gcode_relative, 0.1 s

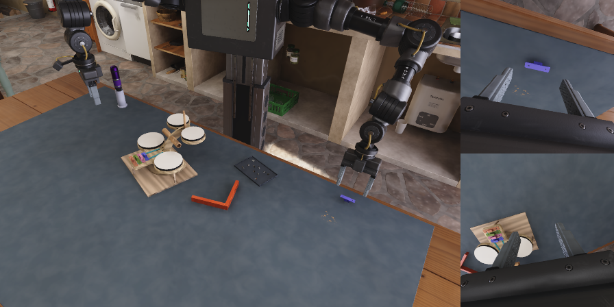R 472 -388 257, 0 0 -100, -60 -80 0, 60. L 388 551 62, 27 -6 -96, 22 97 0, 81. Camera 1267 443 823, -73 -28 -62, -36 93 0

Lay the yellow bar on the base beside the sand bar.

T2 G91 G1 X0.0 Y-0.3 Z-0.2 A-0.2 B0.1 C0.1 S75.9
